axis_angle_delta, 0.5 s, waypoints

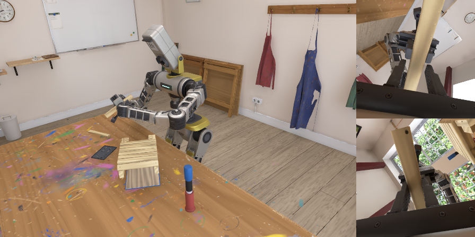R 395 -96 314, 41 90 17, -39 34 -85, 27. L 379 -76 329, -42 -89 -17, 39 -35 85, 41. Base. Camera 992 1244 868, -55 -72 -42, -77 63 -6

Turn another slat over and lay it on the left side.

right position: 0.0 0.0 0.0; gripper: 4.6
left position: 0.0 0.0 0.0; rotation: -0.22 -0.33 0.92 0.1; gripper: 0.0
base: 0.0 0.0 0.0
